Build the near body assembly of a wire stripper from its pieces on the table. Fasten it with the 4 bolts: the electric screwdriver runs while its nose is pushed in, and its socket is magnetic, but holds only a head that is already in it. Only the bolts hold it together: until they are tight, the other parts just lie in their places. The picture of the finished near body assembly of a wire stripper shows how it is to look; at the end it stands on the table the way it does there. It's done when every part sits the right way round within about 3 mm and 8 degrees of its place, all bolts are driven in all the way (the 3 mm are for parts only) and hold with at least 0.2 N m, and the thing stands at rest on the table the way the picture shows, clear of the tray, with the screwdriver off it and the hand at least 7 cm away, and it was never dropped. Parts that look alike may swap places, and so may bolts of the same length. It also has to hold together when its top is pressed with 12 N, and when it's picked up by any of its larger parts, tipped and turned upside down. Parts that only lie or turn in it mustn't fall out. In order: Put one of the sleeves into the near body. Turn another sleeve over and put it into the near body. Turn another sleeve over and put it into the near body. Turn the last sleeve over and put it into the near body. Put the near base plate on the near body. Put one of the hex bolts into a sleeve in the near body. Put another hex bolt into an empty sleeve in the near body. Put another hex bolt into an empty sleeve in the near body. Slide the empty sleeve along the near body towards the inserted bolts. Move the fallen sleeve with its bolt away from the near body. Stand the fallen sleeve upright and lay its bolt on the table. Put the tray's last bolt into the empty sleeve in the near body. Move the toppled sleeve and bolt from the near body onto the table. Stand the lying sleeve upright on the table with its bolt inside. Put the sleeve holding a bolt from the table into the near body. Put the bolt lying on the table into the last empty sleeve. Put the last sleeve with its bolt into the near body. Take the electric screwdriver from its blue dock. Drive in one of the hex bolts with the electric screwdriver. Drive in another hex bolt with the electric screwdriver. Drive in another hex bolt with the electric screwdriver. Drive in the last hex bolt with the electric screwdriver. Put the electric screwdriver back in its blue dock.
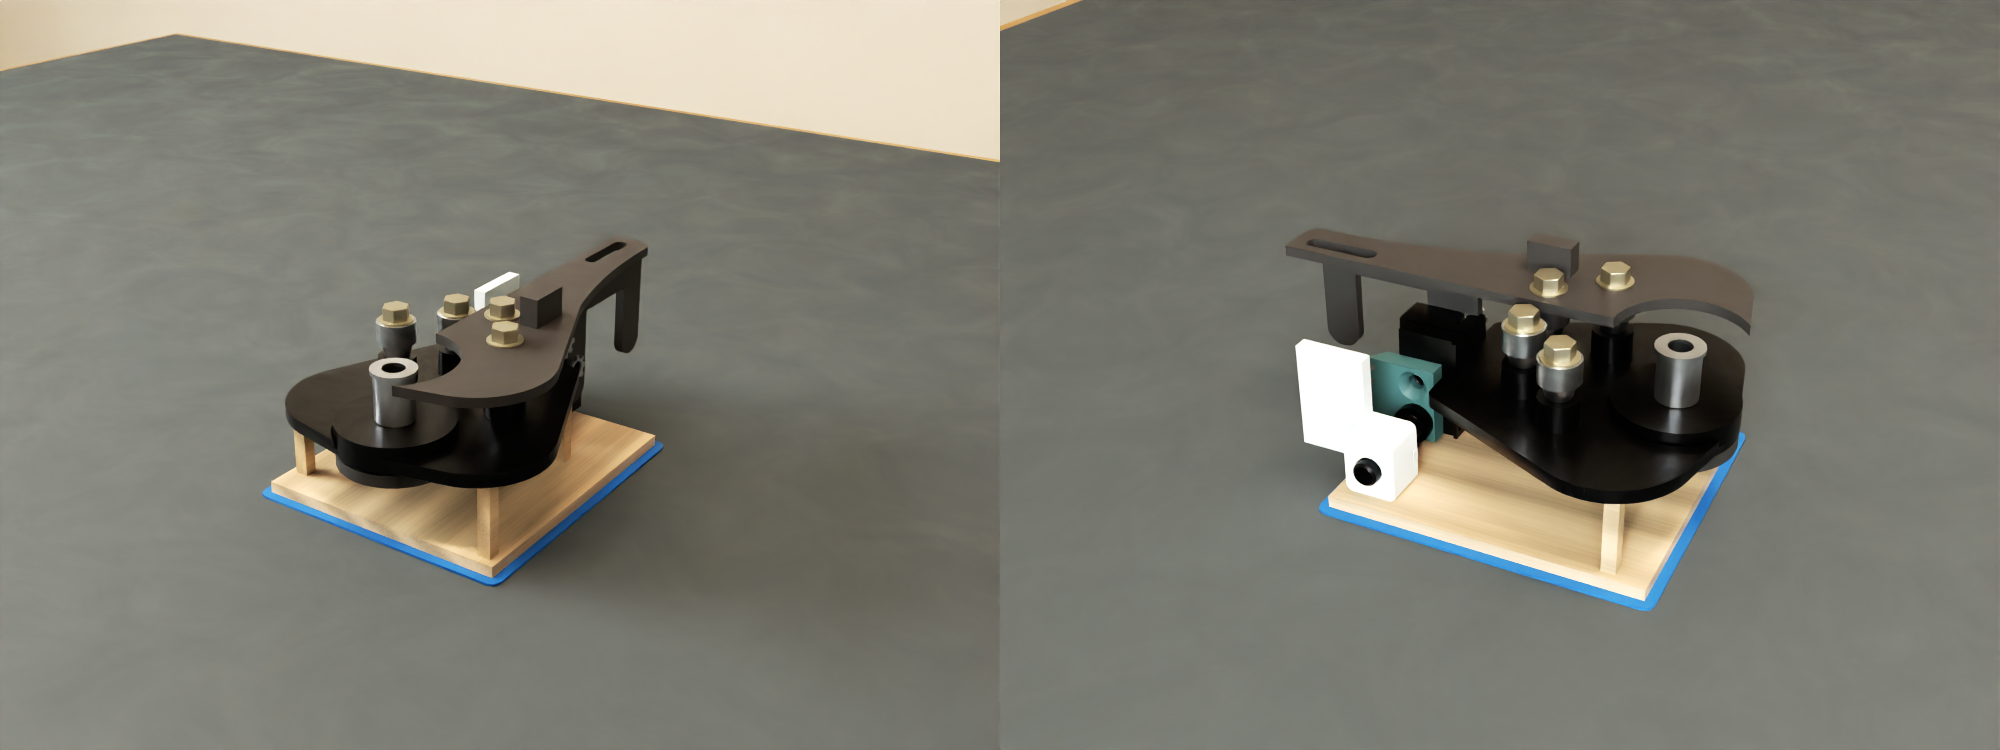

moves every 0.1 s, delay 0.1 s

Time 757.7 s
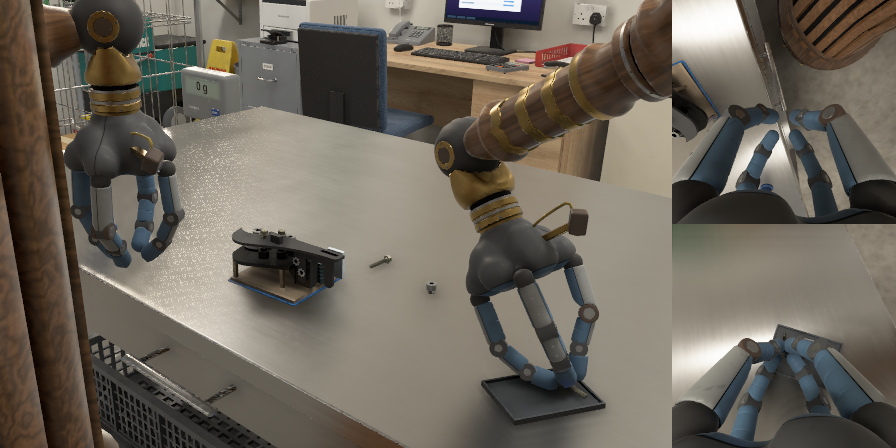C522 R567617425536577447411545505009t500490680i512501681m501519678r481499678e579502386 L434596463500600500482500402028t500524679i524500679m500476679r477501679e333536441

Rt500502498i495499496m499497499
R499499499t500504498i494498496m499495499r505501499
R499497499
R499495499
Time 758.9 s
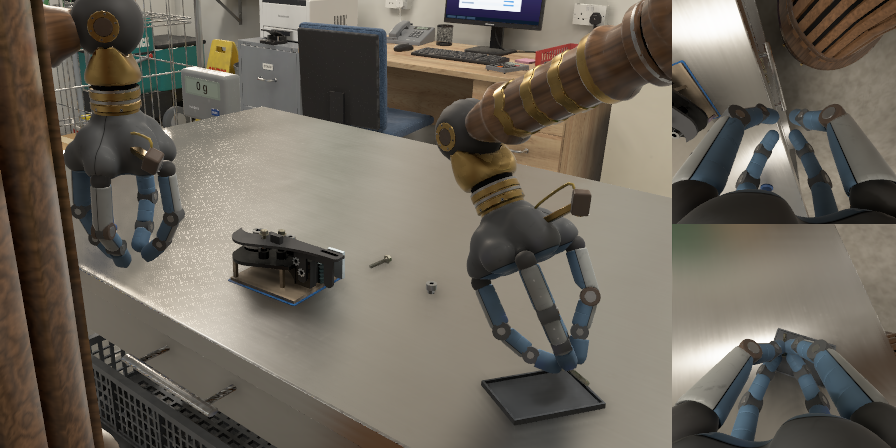C522 R567611425536577447411545505006t500491679i511502680m501517679r483499679e581499385 L434596463500600500482500402028t500524679i524500679m500476679r477501679e333536441

hold
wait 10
R499495500
R497487502
R493480505501498501500
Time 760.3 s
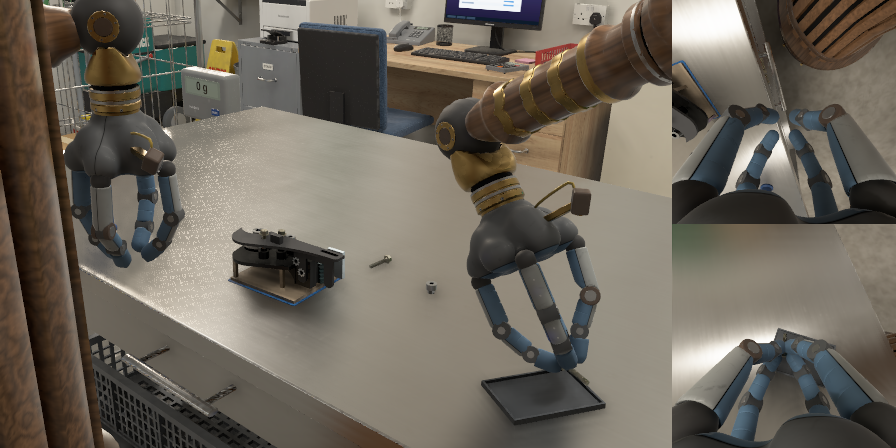C522 R567610425536577447411545505006t500491679i511502680m501517679r483499679e581498385 L434596463500600500482500402028t500524679i524500679m500476679r477501679e333536441

R486480511504494506500
R479483517507491510500
R476485521508490511500
R474487523508490511500
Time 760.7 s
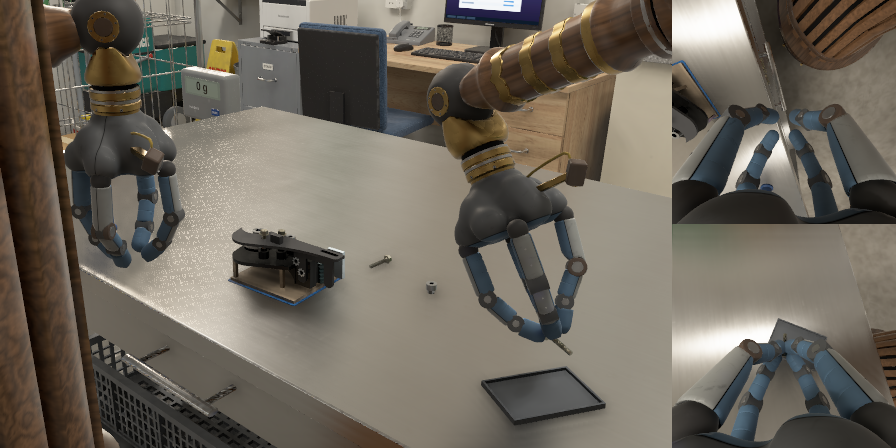C522 R560602431533584457407536499006t500491679i511502680m501517679r483499679e584493383 L434596463500600500482500402028t500524679i524500679m500476679r477501679e333536441

R474488521508489511500
R475488519509489512500
R476488519509490512500
R475488521509490512500
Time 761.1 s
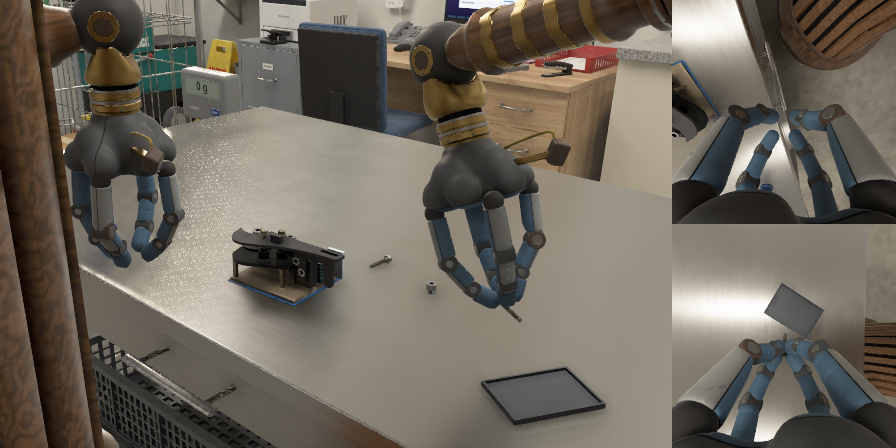C522 R548597441523593472403520487006t500491679i511502680m501517679r483499679e586490381 L434596463500600500482500402028t500524679i524500679m500476679r477501679e333536441

R474489523509489512500
R474489524509489511500
R475489523509490511500e499502497
R475489522508490512500
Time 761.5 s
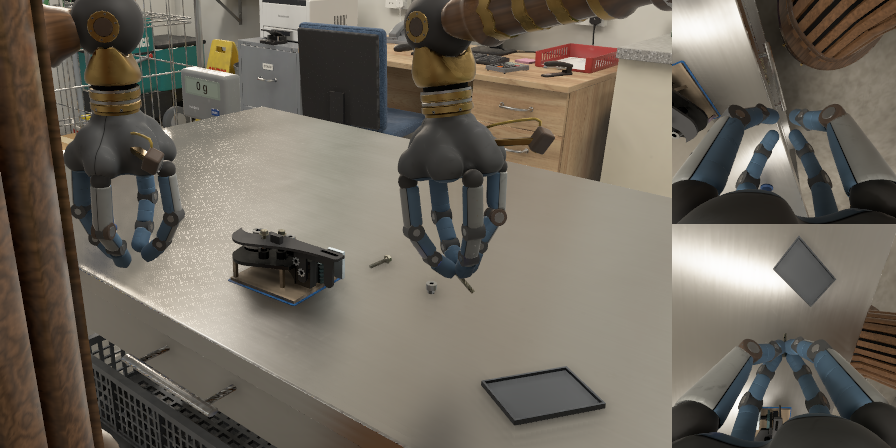C522 R536593452510599487404506472006t500491679i511502680m501517679r483499679e586490380 L434596463500600500482500402028t500524679i524500679m500476679r477501679e333536441

R473490523509489512500
R472491523509489512500
R474491522509489512500
R475492521509490512500
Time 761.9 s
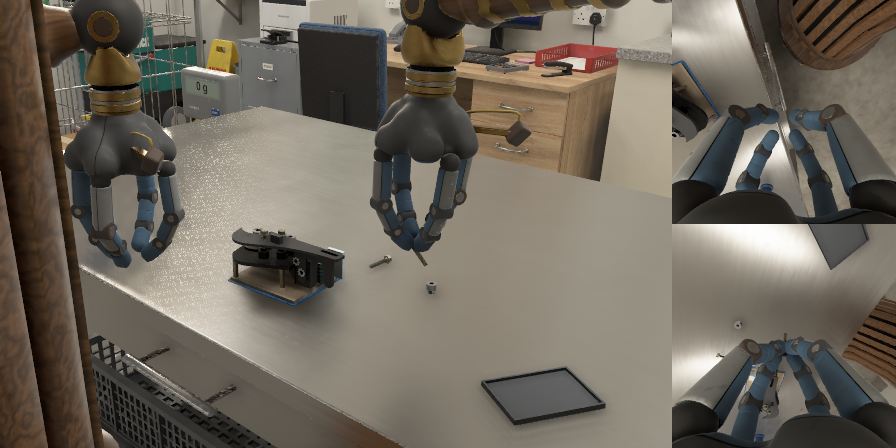C522 R524589463493600499410494456006t500491679i511502680m501517679r483499679e586491381 L434596463500600500482500402028t500524679i524500679m500476679r477501679e333536441

R475493522509490512500
R475494523508489513500
R476496524505489514500
R477497525502490514500
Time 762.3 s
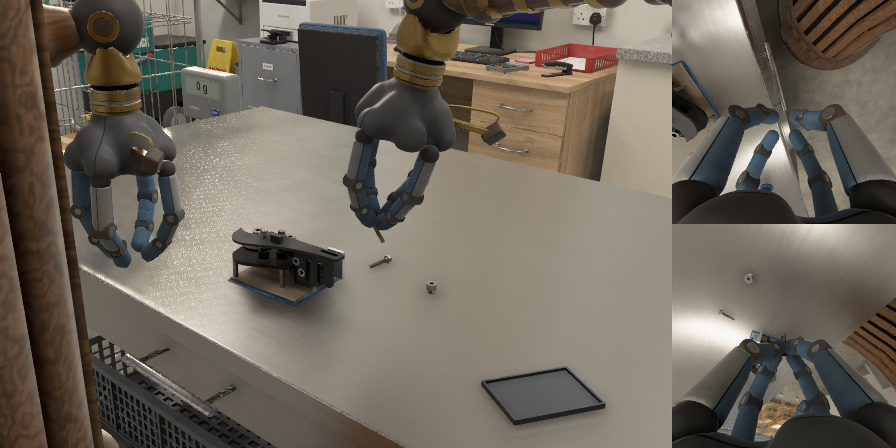C522 R513586473474596507421483441006t500491679i511502680m501517679r483499679e584493383 L434596463500600500482500402028t500524679i524500679m500476679r477501679e333536441

R476498526501489514500
R475499526501489514500
R475499525501489514500
R475499524501489514500
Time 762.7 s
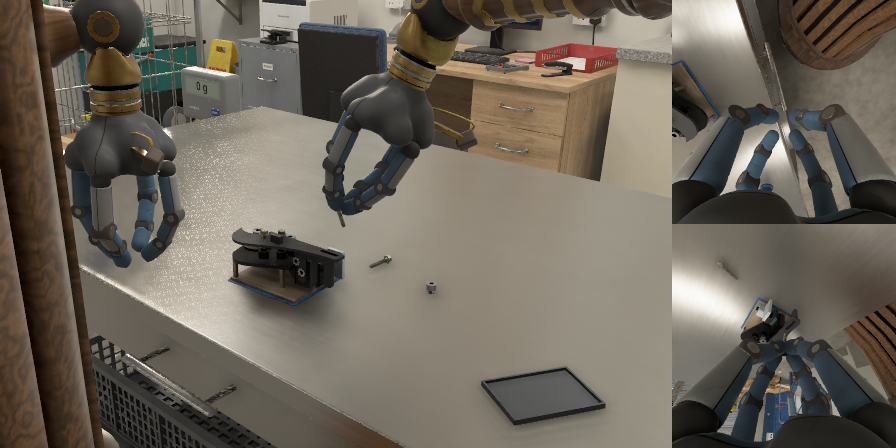C522 R502585484454589501437468429006t500491679i511502680m501517679r483499679e580498395 L434596463500600500482500402028t500524679i524500679m500476679r477501679e333536441

R475499524501489514500
R476500522501490513500
R480502517501492510500
R485506511501495506500
